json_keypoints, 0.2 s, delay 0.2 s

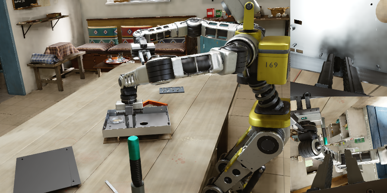R 466 107 294, -54 75 -38, -80 -60 -6, 22. L 453 317 55, -3 8 -100, -89 -46 -1, 16. Base. Camera -192 1366 647, 45 -83 -34, -89 -45 -7
{"right": {"points": [530.8, 16.6, 339.3, 482.6, 119.4, 295.1, 449.1, 94.0, 292.7]}, "left": {"points": [456.0, 307.8, 174.3, 436.6, 308.7, 54.5, 468.7, 325.1, 54.9]}, "base": [0.0, 0.0, 0.000]}

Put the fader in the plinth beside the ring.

{"right": {"points": [530.6, 16.2, 339.5, 482.4, 119.0, 295.3, 448.9, 93.7, 292.9]}, "left": {"points": [456.9, 307.0, 190.9, 437.5, 307.8, 71.1, 469.6, 324.3, 71.5]}, "base": [0.1, 0.0, 0.000]}
